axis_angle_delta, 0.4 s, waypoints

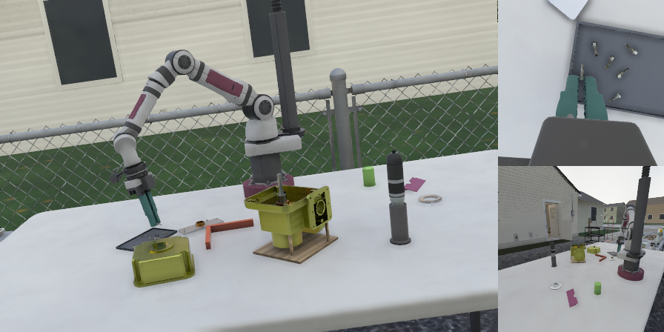R 241 -344 795, 4 18 -98, 87 -49 -5, 6. Camera 1689 -28 1258, -97 -2 -23, 2 99 -14

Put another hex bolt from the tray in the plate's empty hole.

position: -0.6 2.6 1.1; rotation: 0.45 0.16 -0.88 28.6; gripper: 0.0
